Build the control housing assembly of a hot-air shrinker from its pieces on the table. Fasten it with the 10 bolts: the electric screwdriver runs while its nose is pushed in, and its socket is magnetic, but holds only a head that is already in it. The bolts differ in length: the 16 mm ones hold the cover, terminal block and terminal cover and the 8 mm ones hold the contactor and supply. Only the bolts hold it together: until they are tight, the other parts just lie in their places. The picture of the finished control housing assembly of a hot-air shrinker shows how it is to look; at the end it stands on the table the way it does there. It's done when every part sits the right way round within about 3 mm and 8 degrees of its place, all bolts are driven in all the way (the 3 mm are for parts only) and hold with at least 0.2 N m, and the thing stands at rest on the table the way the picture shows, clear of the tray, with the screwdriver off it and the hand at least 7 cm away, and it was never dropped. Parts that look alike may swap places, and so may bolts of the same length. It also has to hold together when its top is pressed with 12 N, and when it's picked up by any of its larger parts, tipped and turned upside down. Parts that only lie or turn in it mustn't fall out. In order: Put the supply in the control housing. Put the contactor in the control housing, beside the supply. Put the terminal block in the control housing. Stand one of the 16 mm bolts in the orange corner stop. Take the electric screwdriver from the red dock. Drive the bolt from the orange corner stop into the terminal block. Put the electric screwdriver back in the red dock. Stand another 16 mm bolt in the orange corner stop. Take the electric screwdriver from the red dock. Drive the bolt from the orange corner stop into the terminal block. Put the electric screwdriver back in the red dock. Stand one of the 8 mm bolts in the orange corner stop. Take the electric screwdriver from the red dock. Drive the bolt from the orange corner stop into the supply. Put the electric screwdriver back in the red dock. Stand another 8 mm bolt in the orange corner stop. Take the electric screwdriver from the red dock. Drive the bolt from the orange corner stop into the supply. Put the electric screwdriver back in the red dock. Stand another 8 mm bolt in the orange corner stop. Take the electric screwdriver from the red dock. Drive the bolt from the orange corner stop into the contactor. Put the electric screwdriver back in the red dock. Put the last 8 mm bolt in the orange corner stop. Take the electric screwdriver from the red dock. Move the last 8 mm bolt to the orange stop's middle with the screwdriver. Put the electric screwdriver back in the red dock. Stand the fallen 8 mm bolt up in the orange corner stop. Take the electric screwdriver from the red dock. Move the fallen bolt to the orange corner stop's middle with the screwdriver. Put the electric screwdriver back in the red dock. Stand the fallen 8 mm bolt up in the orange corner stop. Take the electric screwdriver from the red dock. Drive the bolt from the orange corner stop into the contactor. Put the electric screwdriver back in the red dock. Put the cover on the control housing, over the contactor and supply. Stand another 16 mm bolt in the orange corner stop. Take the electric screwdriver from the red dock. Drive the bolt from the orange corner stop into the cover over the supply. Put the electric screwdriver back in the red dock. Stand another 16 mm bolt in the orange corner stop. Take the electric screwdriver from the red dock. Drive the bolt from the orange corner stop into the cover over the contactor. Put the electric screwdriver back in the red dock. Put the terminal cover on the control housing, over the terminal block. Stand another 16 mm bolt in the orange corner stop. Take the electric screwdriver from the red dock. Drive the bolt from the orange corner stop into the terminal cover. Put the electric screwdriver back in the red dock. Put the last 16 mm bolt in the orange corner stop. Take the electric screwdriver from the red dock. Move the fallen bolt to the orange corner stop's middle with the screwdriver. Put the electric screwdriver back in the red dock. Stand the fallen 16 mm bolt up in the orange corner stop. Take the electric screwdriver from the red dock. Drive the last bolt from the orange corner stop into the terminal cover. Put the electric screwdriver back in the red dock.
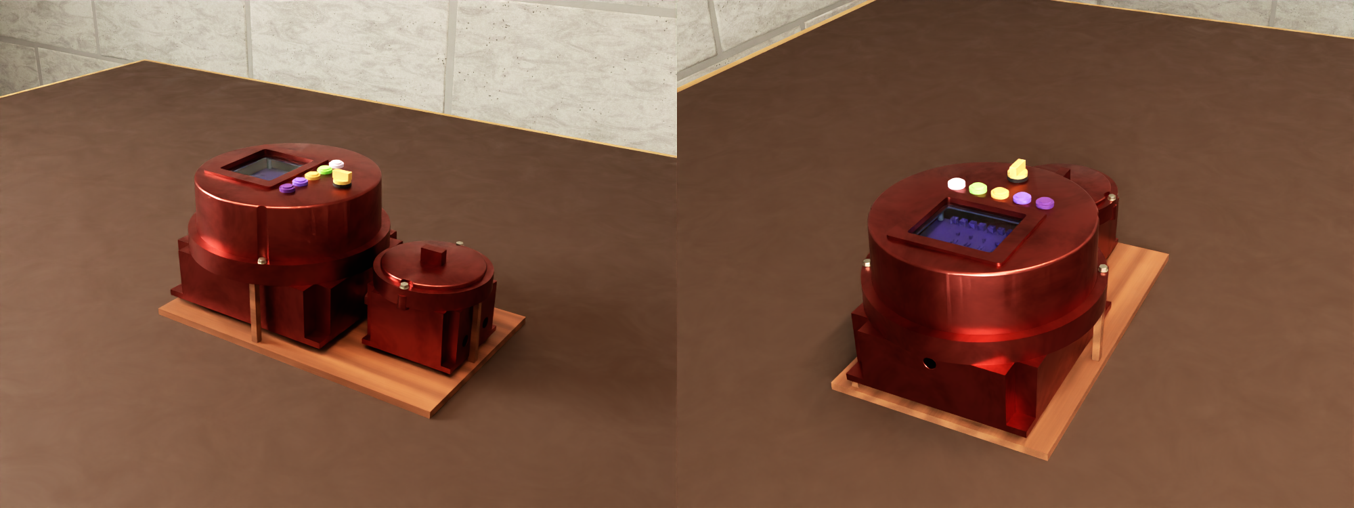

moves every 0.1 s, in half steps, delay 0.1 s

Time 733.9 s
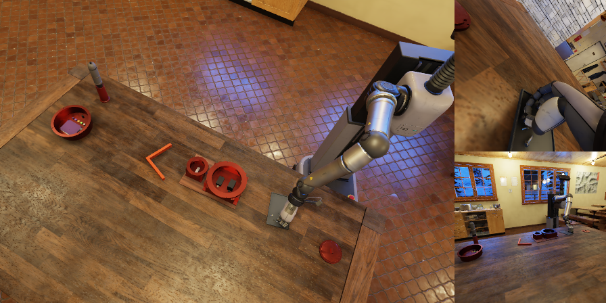C558 R590791343499600497443496418000t515533590i516544591m506537562r492534555e640686375

Rm500500497e493498504
Rm500500497r500500498
Rr500500498
Rm500500497r500500498
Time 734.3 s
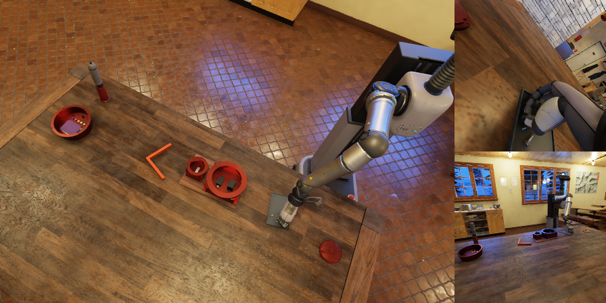C558 R590791343499600497443496418000t515533590i517544591m506537558r492534552e639685375

Rr500500498
Rm500500498r500500498
Rm500500498r500500498
Rr500501498
Rm500501498
hold
Rr500501499
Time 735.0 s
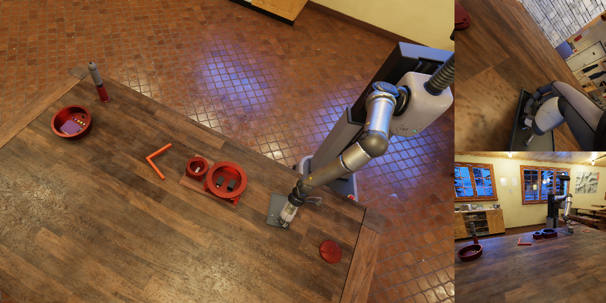C558 R590791343499600497443497418000t515533590i517544591m506538553r492535548e639685376

hold
hold
Rr500501499
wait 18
R503494501t501503499r500500501
R503486501m500500501
R502476499i500497499m500499502r500499502
